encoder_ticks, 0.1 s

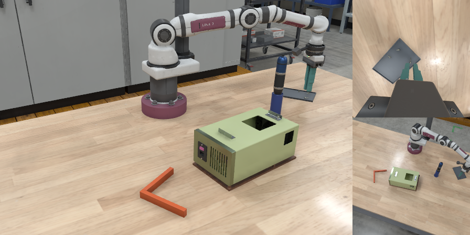R joints -70 76 28 -27 91 -31, 198 539 52, 0 -1 -100, 96 -28 0, 10. Camera 1120 -579 583, -78 44 -44, 49 87 0
1252,2912,2367,1739,3085,1699,10

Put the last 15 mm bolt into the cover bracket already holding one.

1248,2936,2361,1752,3053,1719,10
